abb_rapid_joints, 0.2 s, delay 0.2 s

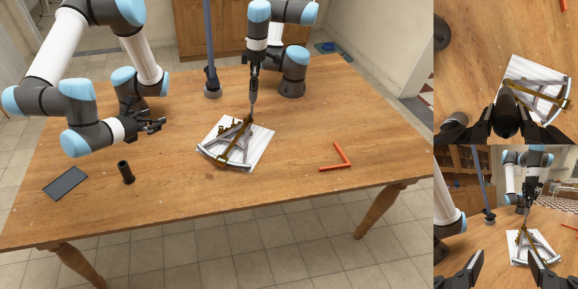R joints -14 21 83 37 61 11, 485 -271 1048, -67 66 -35, 70 71 1, 68. L joints 30 -19 120 102 90 102, 294 131 1008, 0 1 -100, 95 -31 0, 37. Camera 1204 -166 1625, -69 10 -72, 17 98 -3
T_ROB_R: MoveAbsJ [-14.1,21.2,83.0,36.9,61.2,11.3], vmax, fine, tool0;
T_ROB_R: g_MoveTo 68.4;
T_ROB_L: MoveAbsJ [30.2,-19.0,120.4,101.7,90.4,101.8], vmax, fine, tool0;
T_ROB_L: g_MoveTo 36.7;

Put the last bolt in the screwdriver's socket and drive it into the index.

T_ROB_L: MoveAbsJ [30.2,-18.9,121.1,102.5,90.5,101.9], vmax, fine, tool0;
T_ROB_L: g_MoveTo 26.9;
